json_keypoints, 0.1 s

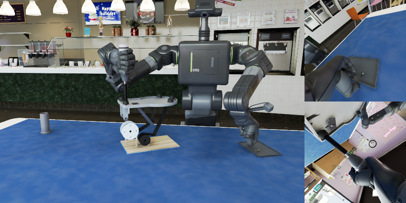R 683 -304 337, 100 2 -9, -3 99 -12, 0, tips 36 63 103, 20 35 71, 5 34 71, -9 30 66, -22 28 66. L 537 187 22, 6 13 -99, 89 -46 -1, 3, tips 17 -34 106, 18 -60 108, 7 -44 74, -10 -40 66, -21 -39 59. Base. Camera 1491 -43 381, -97 -17 -20, -18 98 -1
{"right": {"points": [563.1, -306.6, 347.3, 683.0, -314.0, 338.3, 682.3, -294.1, 335.9], "thumb": [35.6, 63.0, 102.9], "index": [19.7, 35.3, 71.2], "middle": [5.2, 33.8, 70.9], "ring": [-8.6, 29.8, 66.2], "little": [-21.6, 28.2, 65.5]}, "left": {"points": [529.6, 171.6, 141.1, 546.8, 181.8, 22.3, 526.8, 192.2, 22.4], "thumb": [17.1, -34.2, 106.2], "index": [18.0, -60.0, 108.1], "middle": [6.6, -43.6, 74.4], "ring": [-9.8, -40.0, 66.2], "little": [-20.9, -39.4, 59.3]}, "base": [0.0, 0.0, 0.000]}

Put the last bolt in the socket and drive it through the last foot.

{"right": {"points": [563.9, -306.5, 340.1, 683.7, -314.1, 330.9, 683.1, -294.3, 328.4], "thumb": [34.3, 65.4, 101.7], "index": [20.7, 45.4, 54.3], "middle": [4.7, 42.8, 56.9], "ring": [-10.0, 43.7, 55.1], "little": [-22.2, 40.4, 46.2]}, "left": {"points": [529.7, 171.4, 140.8, 546.9, 181.6, 22.0, 526.9, 192.0, 22.1], "thumb": [17.1, -33.7, 106.2], "index": [17.8, -60.1, 108.0], "middle": [6.6, -43.7, 74.6], "ring": [-9.9, -40.0, 66.3], "little": [-20.7, -39.4, 59.3]}, "base": [0.1, -0.1, 0.000]}
